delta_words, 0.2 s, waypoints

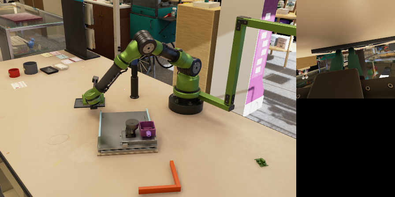R -256 635 1269, -17 53 83, -98 0 -20, 13. Camera 658, 1 44 90, 100 -2 0

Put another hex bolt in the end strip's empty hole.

R down 4 tipaway 0
